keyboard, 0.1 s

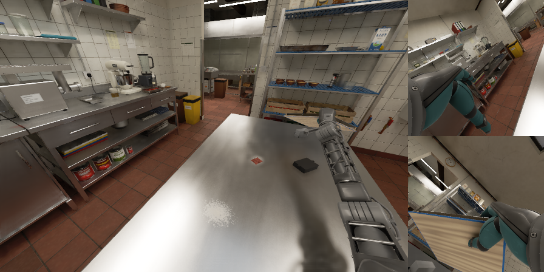R 678 306 738, 53 44 73, 15 -89 43, 19, tips 15 25 125, 19 60 125, 4 58 125, -13 57 122. L -461 431 25, -22 87 45, 35 50 -79, 96, tips 15 12 123, 22 -106 124, 4 -106 125, -12 -107 122. Base. Head -46 30. Camera 1330, 0 51 86, 100 0 0

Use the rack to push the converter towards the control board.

R> d1 f7 w3 i1 l1 x16 L> x1
